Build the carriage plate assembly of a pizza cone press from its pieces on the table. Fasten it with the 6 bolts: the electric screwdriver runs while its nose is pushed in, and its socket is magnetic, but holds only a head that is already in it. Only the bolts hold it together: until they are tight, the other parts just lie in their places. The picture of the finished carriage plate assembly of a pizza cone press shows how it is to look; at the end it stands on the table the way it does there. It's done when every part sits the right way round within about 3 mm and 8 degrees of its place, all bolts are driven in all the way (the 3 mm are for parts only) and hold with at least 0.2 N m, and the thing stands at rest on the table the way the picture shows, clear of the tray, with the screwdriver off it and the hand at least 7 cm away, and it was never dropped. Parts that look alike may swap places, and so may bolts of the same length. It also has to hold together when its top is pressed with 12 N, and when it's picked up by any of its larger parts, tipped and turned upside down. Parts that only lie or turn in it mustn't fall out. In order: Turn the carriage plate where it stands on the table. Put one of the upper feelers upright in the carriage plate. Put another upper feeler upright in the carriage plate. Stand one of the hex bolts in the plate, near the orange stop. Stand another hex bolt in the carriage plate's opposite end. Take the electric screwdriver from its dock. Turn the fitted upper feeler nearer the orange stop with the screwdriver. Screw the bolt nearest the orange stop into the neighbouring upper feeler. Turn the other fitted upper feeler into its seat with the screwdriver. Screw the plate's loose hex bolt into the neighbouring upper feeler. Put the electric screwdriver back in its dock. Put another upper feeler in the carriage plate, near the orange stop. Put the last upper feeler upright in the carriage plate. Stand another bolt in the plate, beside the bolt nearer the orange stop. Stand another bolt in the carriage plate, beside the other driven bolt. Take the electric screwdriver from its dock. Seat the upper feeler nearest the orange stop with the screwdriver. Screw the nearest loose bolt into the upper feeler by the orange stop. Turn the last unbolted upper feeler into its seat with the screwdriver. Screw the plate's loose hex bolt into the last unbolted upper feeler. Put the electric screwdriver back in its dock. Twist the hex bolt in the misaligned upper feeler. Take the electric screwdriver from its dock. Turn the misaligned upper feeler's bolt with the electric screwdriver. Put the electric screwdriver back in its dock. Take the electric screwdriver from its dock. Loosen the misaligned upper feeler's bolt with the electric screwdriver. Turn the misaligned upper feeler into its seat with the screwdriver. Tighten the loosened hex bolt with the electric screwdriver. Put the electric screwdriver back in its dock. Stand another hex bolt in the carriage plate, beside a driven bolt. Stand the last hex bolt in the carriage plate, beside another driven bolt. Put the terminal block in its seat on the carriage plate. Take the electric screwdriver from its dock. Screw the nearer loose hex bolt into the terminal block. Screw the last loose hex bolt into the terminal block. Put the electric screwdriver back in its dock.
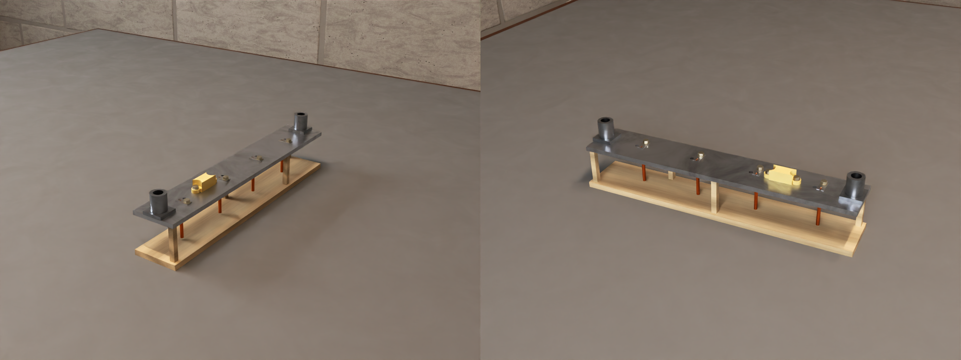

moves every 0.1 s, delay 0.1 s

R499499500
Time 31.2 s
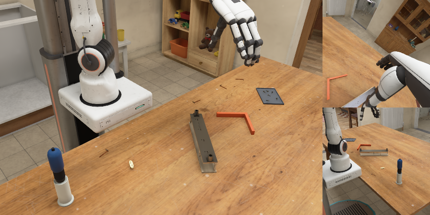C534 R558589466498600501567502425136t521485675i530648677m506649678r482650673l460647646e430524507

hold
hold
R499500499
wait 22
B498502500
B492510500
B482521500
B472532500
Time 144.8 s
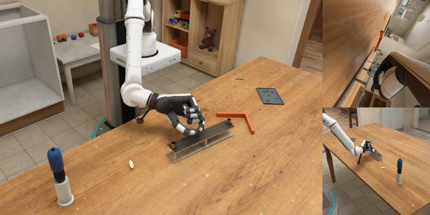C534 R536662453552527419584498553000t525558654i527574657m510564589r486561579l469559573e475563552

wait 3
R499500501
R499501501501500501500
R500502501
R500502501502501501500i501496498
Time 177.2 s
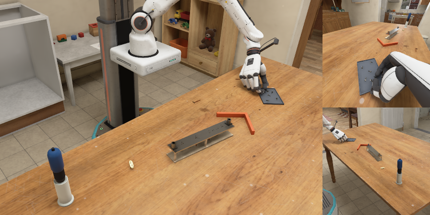C534 R628680557544585472439506421000t525551654i526582657m509562605r486557594l470555584e544556616

hold
Ri501494499
Rt500503500i500495500
Rt500503500
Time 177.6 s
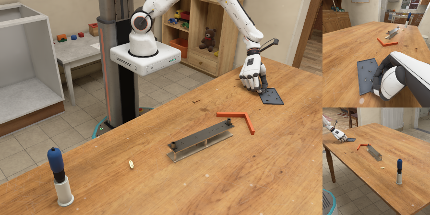C534 R628680557544585472439506421000t525555654i527577657m509562605r486557594l470555584e544556616

Rt500503500
Rt500501499i500498499
Rt500502498i501497498m500500497r499501497l500501498
Rt500502499m500500495r500500496l501500496
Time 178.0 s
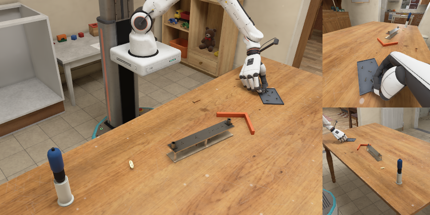C534 R628680557544585472439506421000t525557655i526575657m509562605r486557594l470555584e544556616

Rr500500496l501500496
Rm500500496r500500496l500501496
Rm500500496
R499498500r499501497
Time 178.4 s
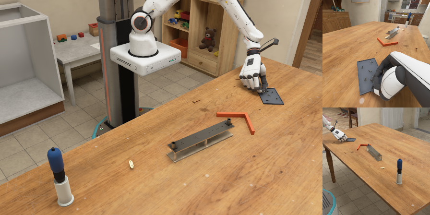C534 R628681557544585473439506421000t525557654i527574656m509562599r486557588l470557579e544556616

R499496500r500501498
R499494500
R499492500
R499492500
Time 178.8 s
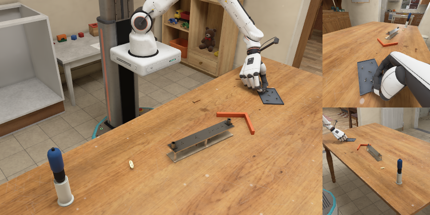C534 R628679557544585473439506421000t525557655i527574657m509562597r486558586l469557578e544555616

R499493500
hold
hold
hold
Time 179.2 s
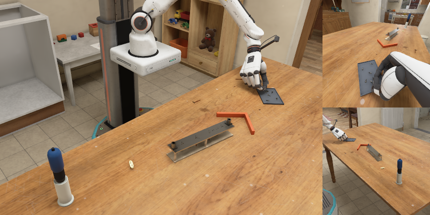C534 R628677557544585473439507421000t525557655i527574657m509562597r486558586l469557578e543554616

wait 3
R499501500
R499503500
R499503500
R499502500500501500500
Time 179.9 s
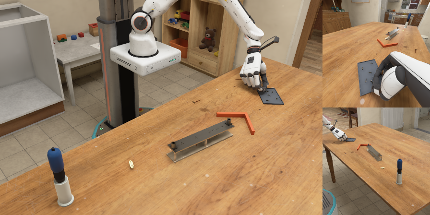C534 R628678557544585473439506421000t525557655i527574657m509562597r486558586l469557578e543555616

R498502500
Rt500500499i500500499m500500501r500500501l501500501
Rt500497500i499504500m499500503r500500503l500500502
Rt500494500i499507500m500498505l500500504
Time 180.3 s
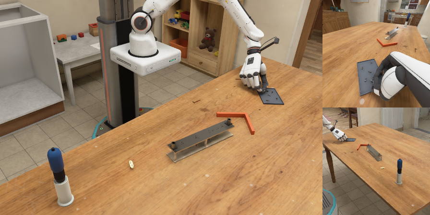C534 R628679557544585472438506422000t525556654i527575656m509562598r486558587l470557579e544556616

Ri499507500m500499505r500500503l500500502
Rm500500503r500500503l500500502
Rm500501503r500500503l500499502
Rr499500503
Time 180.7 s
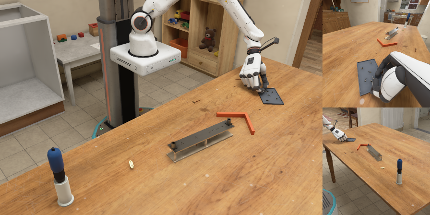C534 R628679557544585472438506422000t524551654i526582656m509561603r486558591l469557582e544555616

Rm500501502r500499502l501499501
Rl501499501
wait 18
R499496501
R498490501
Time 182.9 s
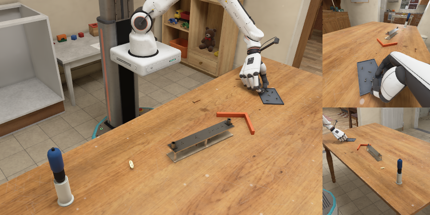C534 R628679557544585472438506422000t524551654i526583656m509562605r486557594l470555584e544555616

R493487505499501500500
R486487512499502500500
R486493514499502500500
R492501507
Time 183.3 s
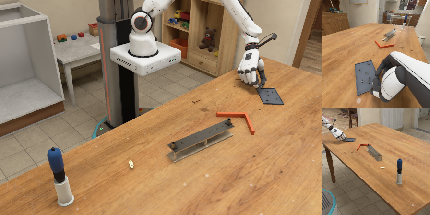C534 R624674561544585471437506423000t525551654i526583656m509562605r486557594l470555584e541552618

R497506501
hold
hold
hold
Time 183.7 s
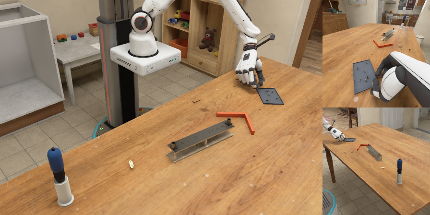C534 R623676562543585470436505423000t525551654i526583656m509562605r486557594l470555584e541552619

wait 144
R499497500
R499493500
R501492494501497500500
R502495483501491500500
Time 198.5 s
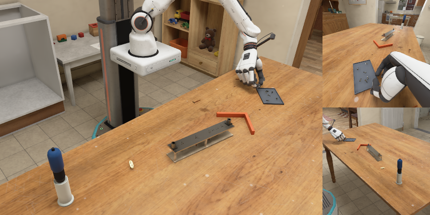C534 R623675562543585470436505423000t525551654i526583656m509562605r486557594l470555584e540551619

R502499476500486500500
R502501477500485500500
R500502483501489500500
R498503492501495499500
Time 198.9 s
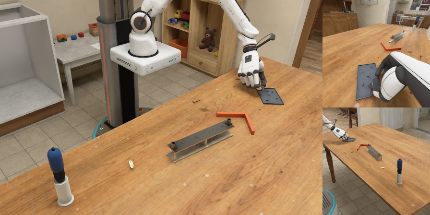C534 R625674553547586479451506413000t525551654i526583656m509562605r486557594l470555584e537549614

R498503499
hold
hold
hold
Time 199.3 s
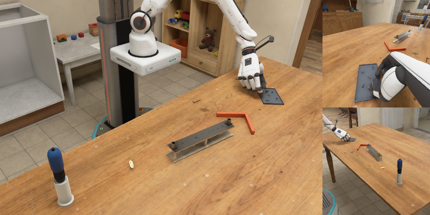C534 R625676552548586482455507411000t525551654i526583656m509562605r486557594l470555584e536548612

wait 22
R501499499
R504500498
R508501495499499500500i500499500
R512502493
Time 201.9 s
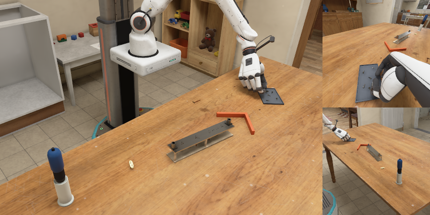C534 R626676551549585482455507411000t525551654i526583656m509562605r486557594l470555584e537549612

R512503494499499500500
R507504497
R501504499
R499503500
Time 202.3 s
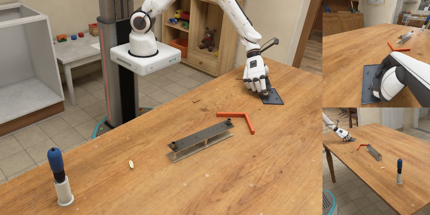C534 R631678549548586481456505411000t525551654i526582656m509562605r486557594l470555584e540553611

R499503500
R499503501
hold
hold
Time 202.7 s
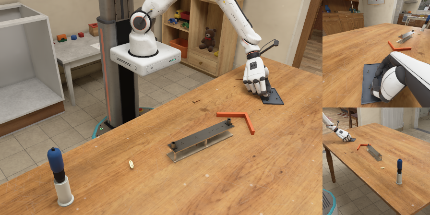C534 R631680549549585481456505410000t525551654i526582656m509562605r486557594l470555584e541554611

hold
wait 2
R499500499
R499500499501500500500
hold
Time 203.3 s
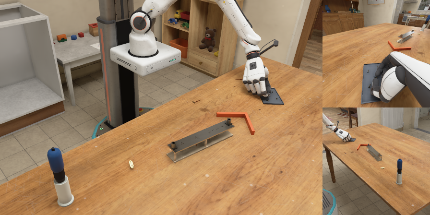C534 R631680549549585481456505410000t525551654i526582656m509562605r486557594l470555584e541554611

R499499500
R499500500
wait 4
Rt500503500i500497500
Rt500505500i500496500
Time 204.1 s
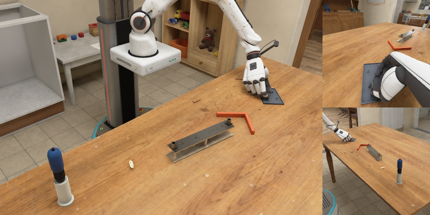C534 R631680548548586482456506410000t525551654i526582656m509562605r486557594l470555584e541554611

Ri500496500
R498497500t500504500i501496500
Rt500503500i501496500
R500500500t500503500i501496500
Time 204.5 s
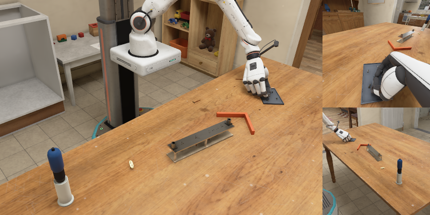C534 R631680549548586482456506410000t525556654i526578656m509562605r486557594l470555584e541554611

Rt500500499i500499499m499500499
R499500500t500501498m500500496r500501497l500501497
Rm500499495r500500496l501501496
Rt500502499i500498499m500500495r500500496
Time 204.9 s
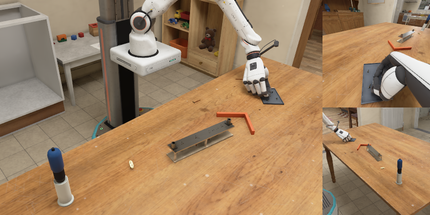C534 R631680548548586482456506410000t525556654i527577656m509562604r486557593l470555584e541554611

R499498500m500500496r499500496l500501497
R499496500m500501497r499501497
R499494500
R499492500m500500499r500501498l501500499
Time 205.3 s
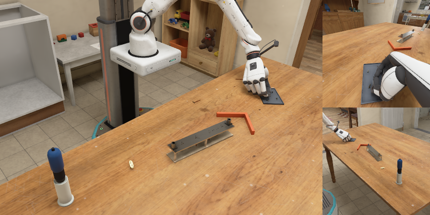C534 R631680548548586482456506410000t525556654i526577656m509562598r486557588l469557579e541554611

R499492501
R499492501
hold
hold
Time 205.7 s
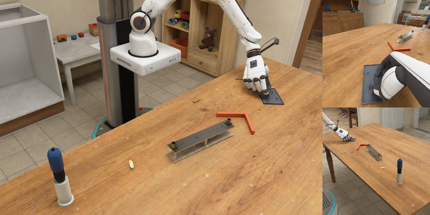C534 R631677549548586482456506410000t525556654i527576656m509562597r486558586l470557578e540552611

hold
Ri500499500
hold
hold
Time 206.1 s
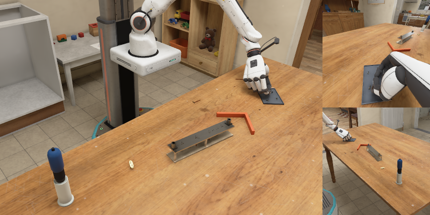C534 R631677549548586482456506410000t525556654i527576656m509562597r486558586l470557578e540552611

hold
hold
hold
hold
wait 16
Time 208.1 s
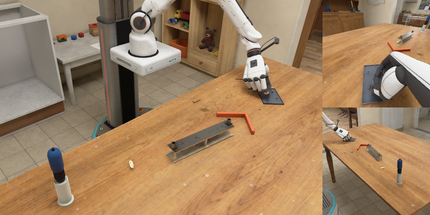C534 R631677549548586482456506410000t525556654i527576656m509562597r486558586l470557578e540552611

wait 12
R499497500
R498494499
R496488497
R492481493502499501500
R489477489504497504500
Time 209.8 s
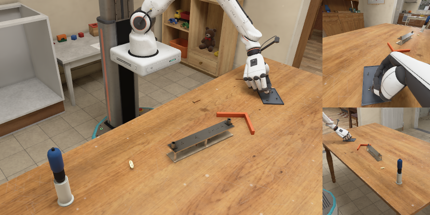C534 R631675548549586482456506410000t525556654i527576656m509562597r486558586l470557578e538551611

R487476485505495506500t501502500
R487477483506494506500
R485477481506494506500
R483479480506494506500t500502499i500498499
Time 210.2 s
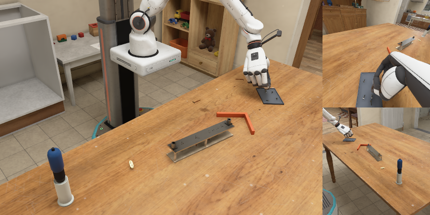C534 R626665543543590491461510408000t525557655i526576656m509562597r486558586l470557578e530544608

R481484479506493505500
R481489479506493505500
R480491478506493505500
R480491476506492504500
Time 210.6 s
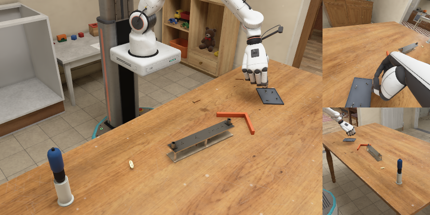C534 R618659534536593504470515406000t525557655i526576656m509562597r486558586l470557578e523540604

R480492475505492503500
R479494475505492503500
R478497476505492502500
R478499477504491502500
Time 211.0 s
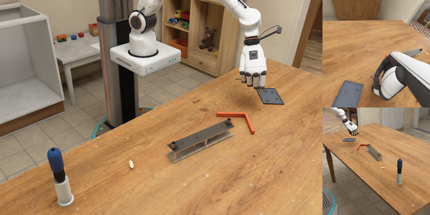C534 R609656524529594516480522405000t525557655i526576656m509562597r486558586l470557578e518539598

R478500478503491501500
R478501479503491500500
R478500478502491500500
R478498477501491500500
